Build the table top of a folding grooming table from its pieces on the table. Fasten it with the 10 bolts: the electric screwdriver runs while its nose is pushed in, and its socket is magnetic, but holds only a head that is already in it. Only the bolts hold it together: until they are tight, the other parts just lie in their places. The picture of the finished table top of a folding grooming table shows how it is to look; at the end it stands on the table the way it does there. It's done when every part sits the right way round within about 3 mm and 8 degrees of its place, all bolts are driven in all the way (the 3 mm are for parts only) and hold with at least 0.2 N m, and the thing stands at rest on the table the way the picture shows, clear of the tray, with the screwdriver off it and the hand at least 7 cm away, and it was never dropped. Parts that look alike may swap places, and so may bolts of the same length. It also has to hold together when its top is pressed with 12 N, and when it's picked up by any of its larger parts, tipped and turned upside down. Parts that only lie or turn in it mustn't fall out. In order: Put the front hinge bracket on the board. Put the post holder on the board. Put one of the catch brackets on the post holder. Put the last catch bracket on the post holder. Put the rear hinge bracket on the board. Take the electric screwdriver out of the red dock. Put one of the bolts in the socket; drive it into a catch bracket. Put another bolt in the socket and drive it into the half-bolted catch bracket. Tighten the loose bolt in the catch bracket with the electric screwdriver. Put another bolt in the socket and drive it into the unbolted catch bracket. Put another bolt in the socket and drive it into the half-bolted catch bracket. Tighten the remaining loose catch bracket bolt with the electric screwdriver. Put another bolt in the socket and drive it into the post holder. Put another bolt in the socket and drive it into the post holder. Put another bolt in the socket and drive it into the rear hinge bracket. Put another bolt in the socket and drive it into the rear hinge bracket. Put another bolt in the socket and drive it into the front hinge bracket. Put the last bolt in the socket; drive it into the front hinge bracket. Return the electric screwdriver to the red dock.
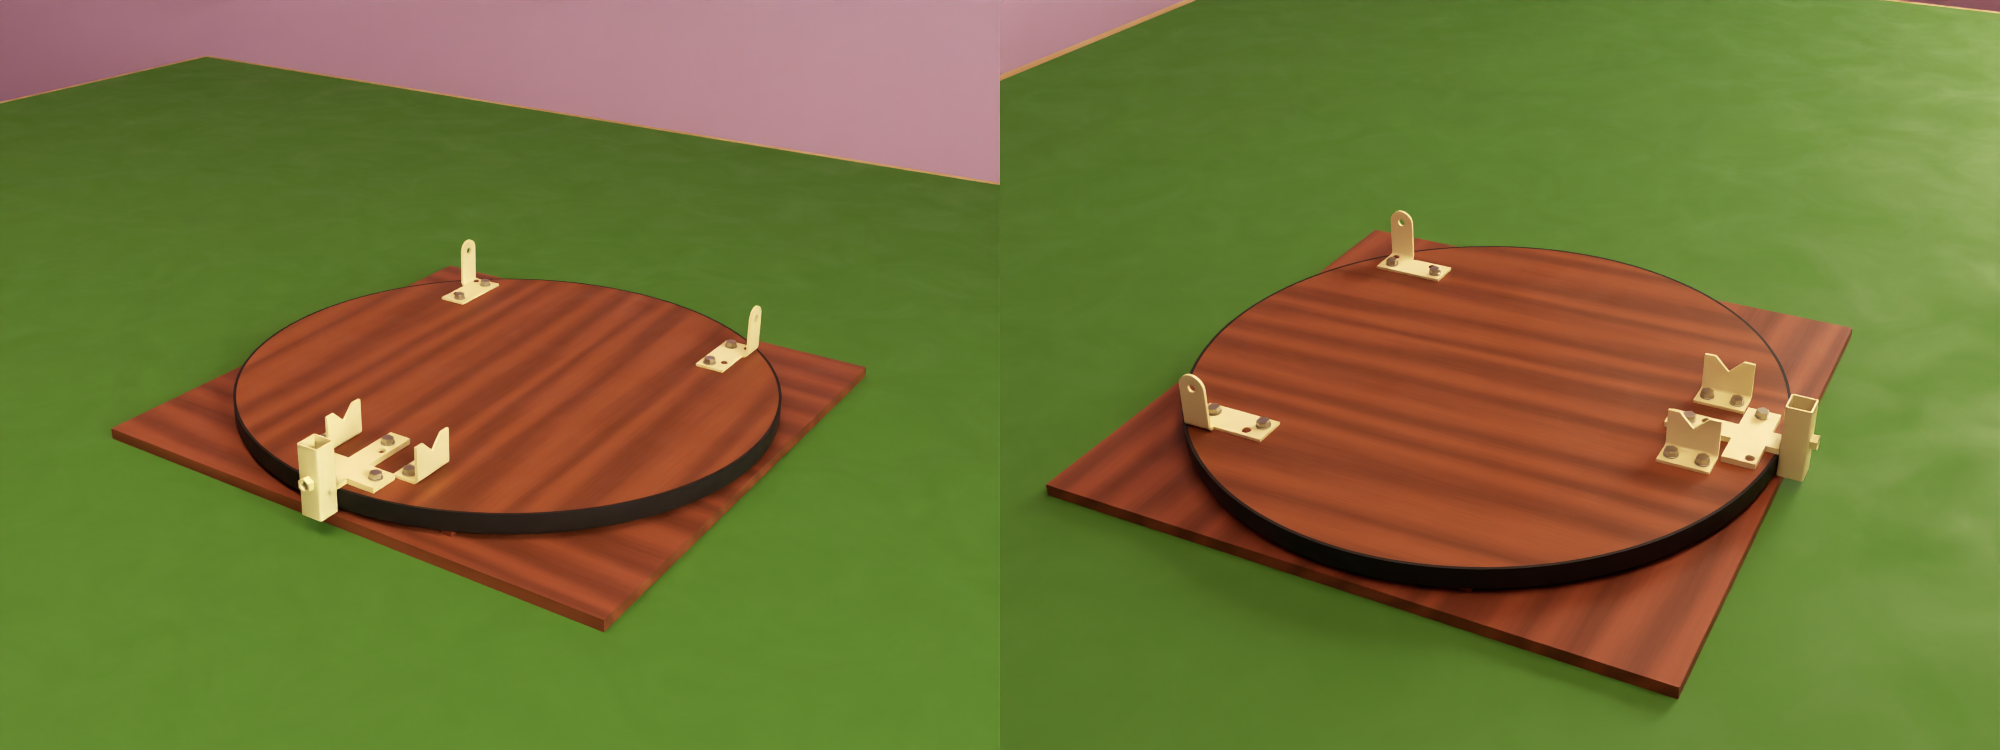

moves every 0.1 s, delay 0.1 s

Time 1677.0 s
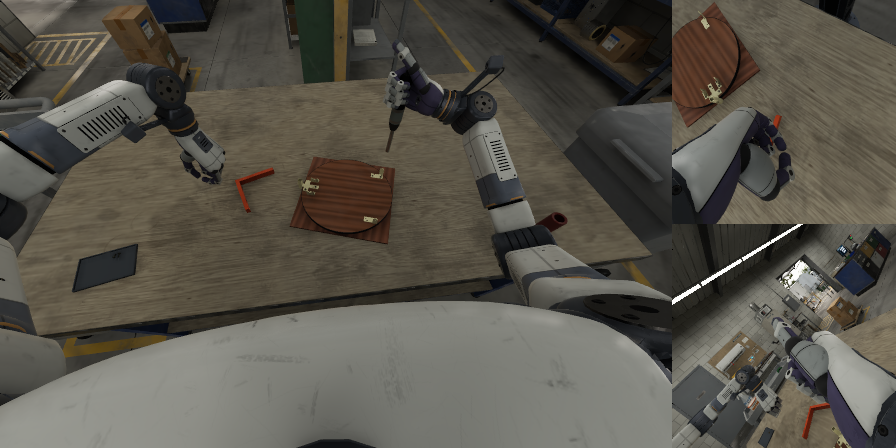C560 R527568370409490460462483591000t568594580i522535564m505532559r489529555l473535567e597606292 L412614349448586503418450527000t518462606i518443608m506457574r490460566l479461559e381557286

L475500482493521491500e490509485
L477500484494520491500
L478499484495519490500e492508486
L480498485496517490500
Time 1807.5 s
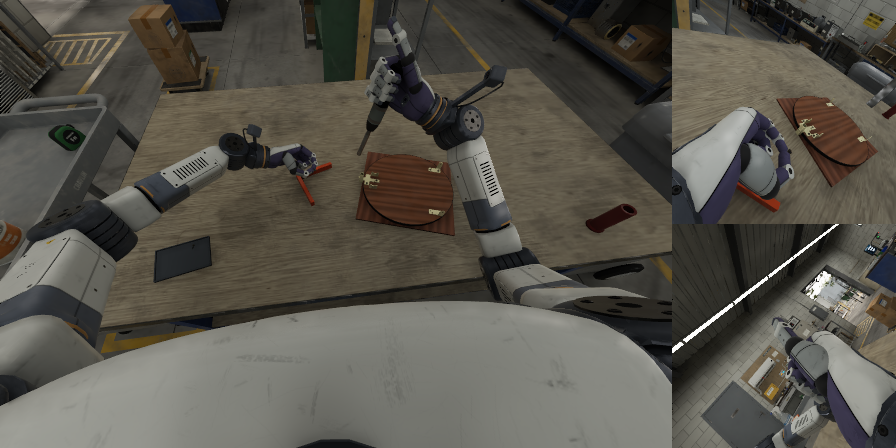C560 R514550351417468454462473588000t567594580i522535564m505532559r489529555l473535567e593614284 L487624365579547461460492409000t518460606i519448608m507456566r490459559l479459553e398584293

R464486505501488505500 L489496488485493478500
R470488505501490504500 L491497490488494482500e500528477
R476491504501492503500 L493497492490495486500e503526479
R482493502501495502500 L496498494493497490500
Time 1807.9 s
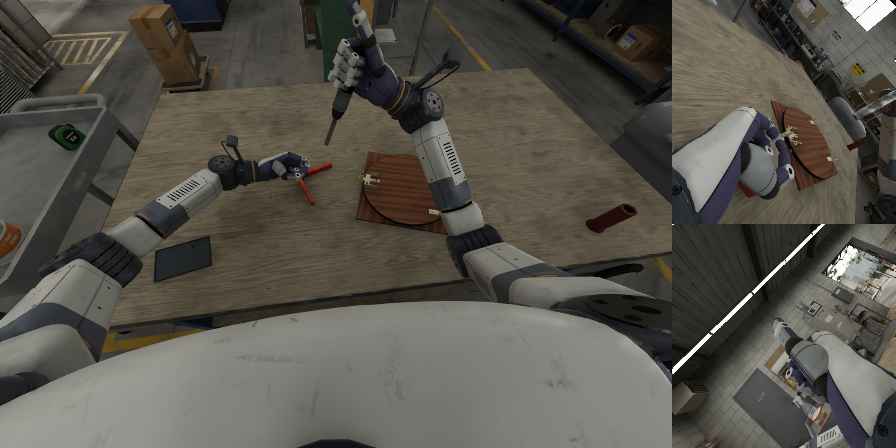C560 R500544353428463441450468580000t567594580i522535564m505532559r489529555l473535567e577612296 L483621361592514464466485407000t518460606i519448608m507456566r490459559l479459553e397595283

R491496500 L498499497496498494500
R498498500
R501499500501500500500
hold
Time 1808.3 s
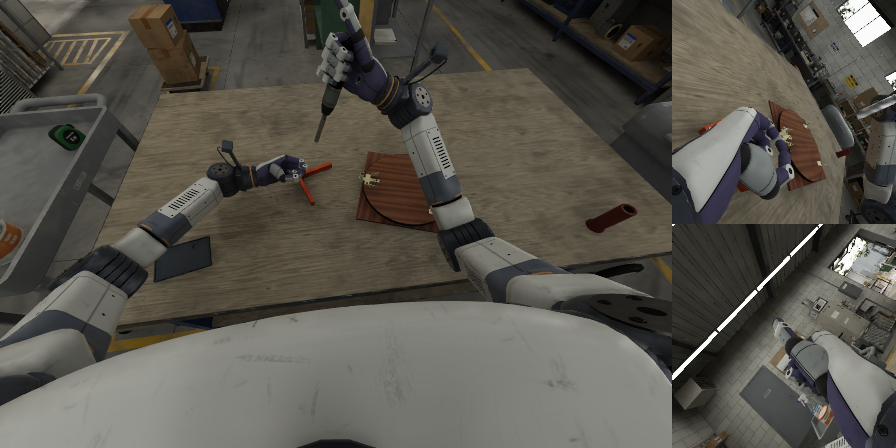C560 R496543354431462438448467579000t567594580i522535564m505532559r489529555l473535567e572611299 L482621360594506465467482407000t518460606i519448608m507456566r490459559l479459553e397600279

hold
hold
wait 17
Lt500497498
hold
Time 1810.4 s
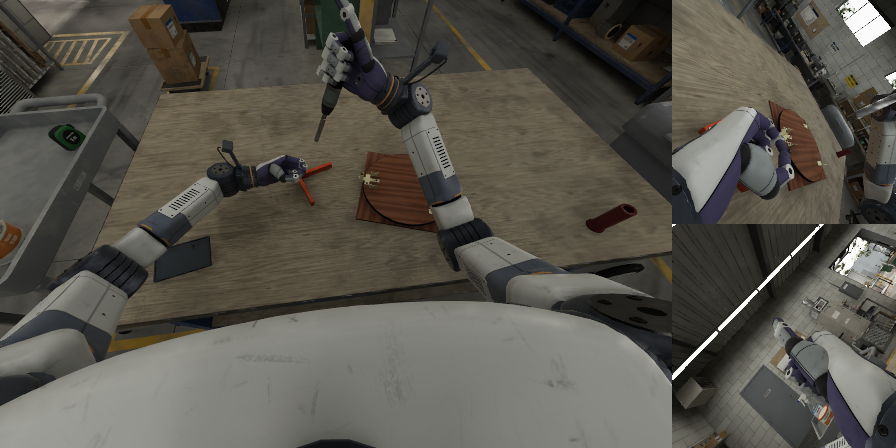C560 R496543354431462438448467578000t567594580i522535564m505532559r489529555l473535567e572611299 L482621360594506465467482407000t518460606i519448608m507456566r490459559l479459553e397600279

hold
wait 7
Li500502499
hold
hold
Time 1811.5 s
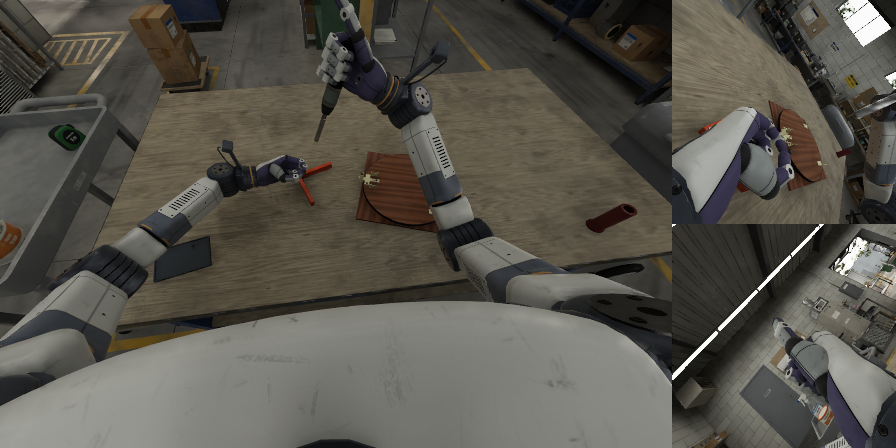C560 R496543354431462438448467578000t567594580i522535564m505532559r489529555l473535567e572611299 L482621360594506465467482407000t518460606i519448608m507456566r490459559l479459553e397600279

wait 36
R498504499 L500500499500501501500
R494515497 L499500499501501502500
R489525496 L499499500501501503500
R486531495501499500500e491511489
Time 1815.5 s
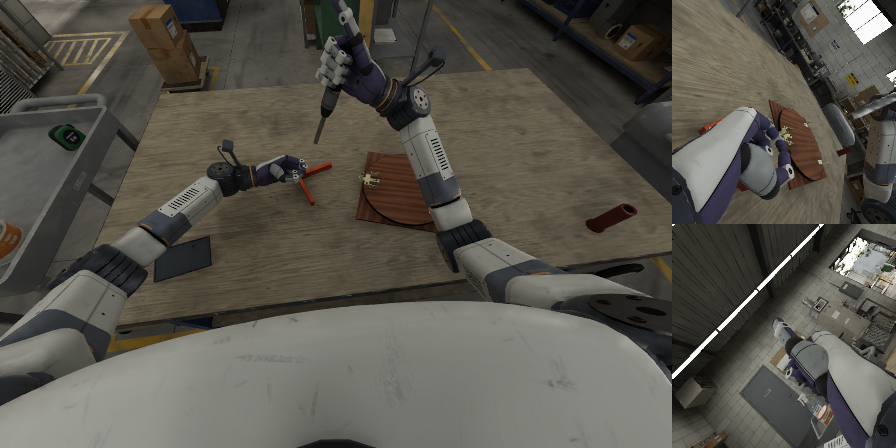C560 R495546353431463438448467578000t567594580i522535564m505532559r489529555l473535567e571612298 L481621360593507464466482408000t518460606i519448608m507456566r490459559l479459553e397599279

R486532495
R487529495
R489524496
R492517497
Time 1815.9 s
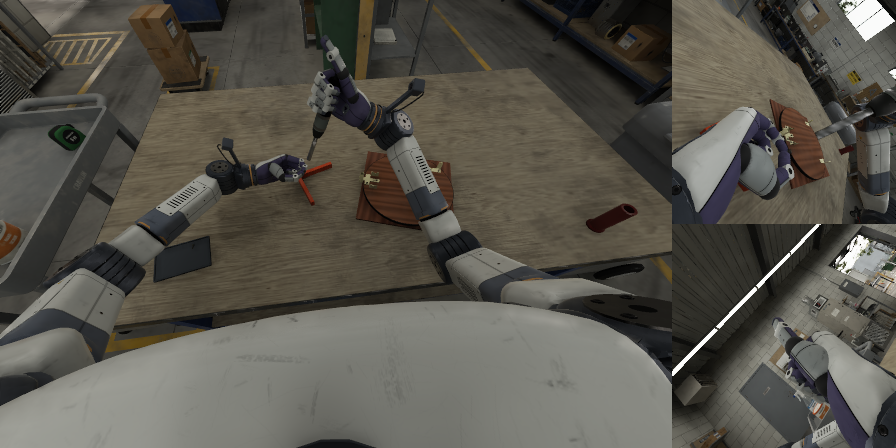C560 R490558351432463437447466578000t567594580i522535564m505532559r489529555l473535567e567617294 L481621360593509464466482408000t518460606i519448608m507456566r490459559l479459553e397598280

R495512498
hold
hold
hold
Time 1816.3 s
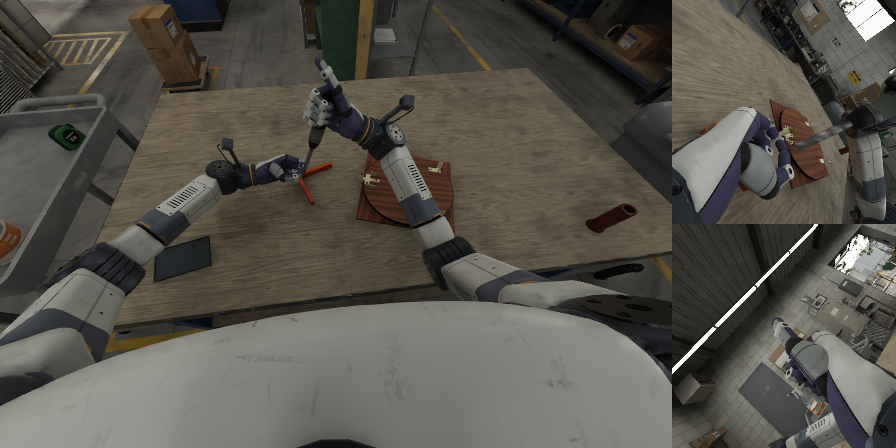C560 R487564351432463437447466578000t567594580i522535564m505532559r489529555l473535567e565618292 L481620360593509464466482408000t518460606i519448608m507456566r490459559l479459553e397598280

R500499500
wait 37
L500500500
L500498501
L500496501
L501495501
L501496500
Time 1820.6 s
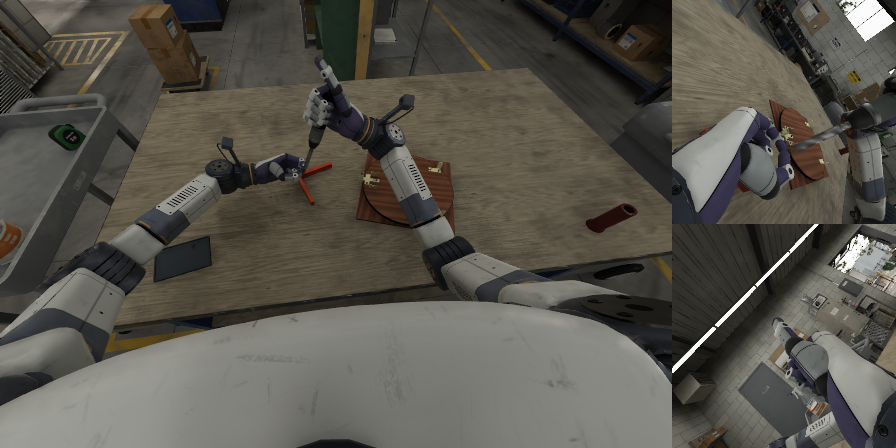C560 R487564351432463437447466578000t567594580i522535564m505532559r489529555l473535567e565618292 L481620360593509464466482408000t518460606i519448608m507456566r490459559l479459553e396598280

L501497500
L501498500
hold
L500499500
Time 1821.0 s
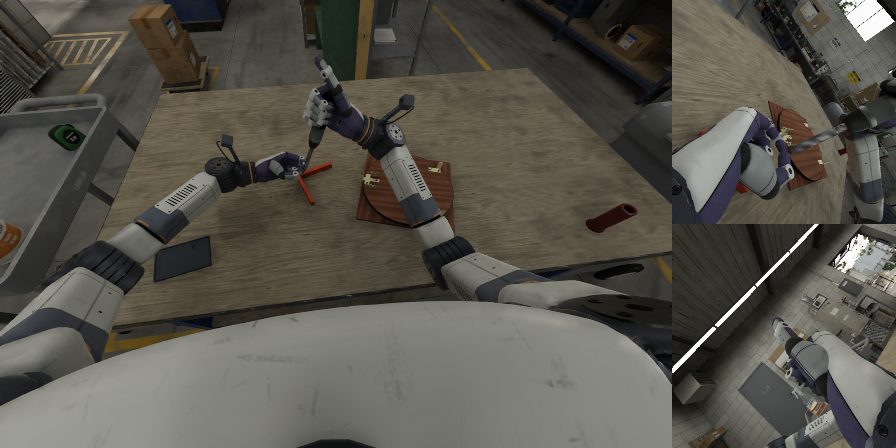C560 R487564351432463437447466578000t567594580i522535564m505532559r489529555l473535567e565618292 L482619360593509464466482408000t518460606i519448608m507456566r490459559l479459553e396598280

hold
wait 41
L500499499
L501499499
L501499499
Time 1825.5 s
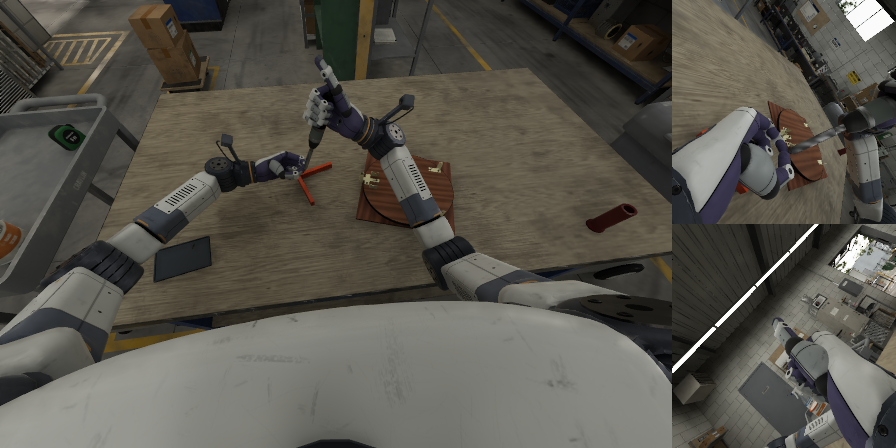C560 R487564351432463437447466578000t567594580i522535564m505532559r489529555l473535567e565618292 L482618360593509464466482408000t518460606i519448608m507456566r490459559l479459553e396598280

L501499499
hold
L500499500
L500498500
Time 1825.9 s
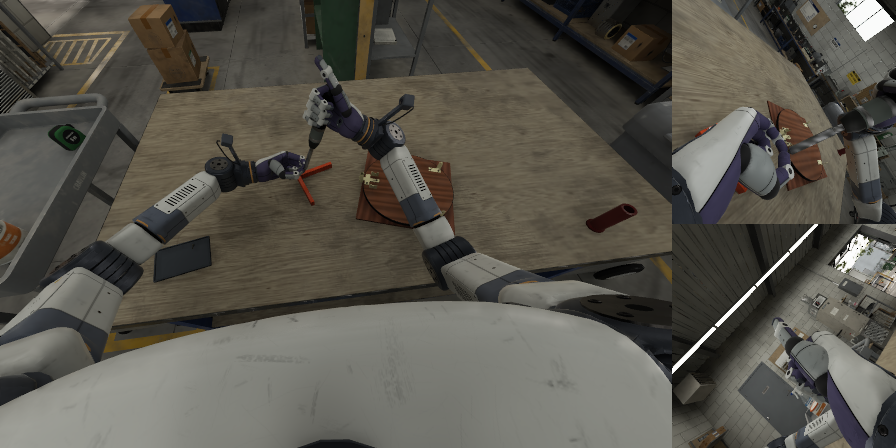C560 R487564351432463437447466578000t567594580i522535564m505532559r489529555l473535567e565618292 L482618360593509464466482408000t518460606i519448608m507456566r490459559l479459553e396598280

hold
hold
L501499500
hold
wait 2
